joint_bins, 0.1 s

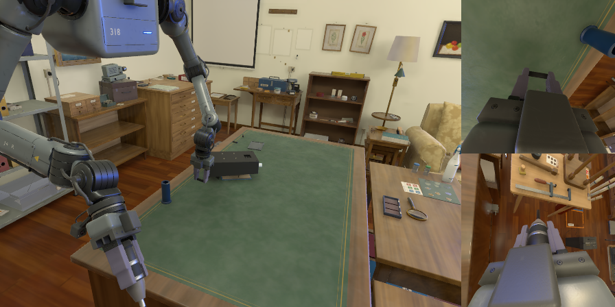R joints -31 20 1 115 14 -46 -18, 390 -405 316, 64 -30 -71, 15 -86 49, 37. L joints -10 47 -48 95 -40 -52 2, 149 306 125, -11 10 -99, -99 -2 11, 37. Torso joints 740. Base. Camera 697 -708 750, -34 85 -40, 92 39 5

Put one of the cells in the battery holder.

128 128 128 129 128 127 128 74 125 132 140 127 120 133 151 0 126 128 128 128
